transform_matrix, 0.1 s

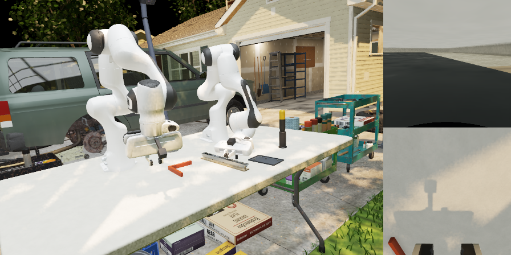R 570 -432 160, -13 4 -99, -26 -97 -1, 24. L 463 33 48, 25 -92 -29, 97 26 0, 6. Camera 1389 -882 447, -78 60 -19, 62 78 -8
right matrix: 0.957 -0.259 -0.128 0.570 -0.256 -0.966 0.039 -0.432 -0.134 -0.005 -0.991 0.160; gripper: 0.024
left matrix: -0.076 0.966 0.249 0.463 0.282 0.260 -0.923 0.033 -0.956 0.000 -0.292 0.048; gripper: 0.006

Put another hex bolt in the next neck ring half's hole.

left matrix: -0.076 0.966 0.249 0.463 0.282 0.260 -0.923 0.032 -0.956 0.000 -0.292 0.046; gripper: 0.004
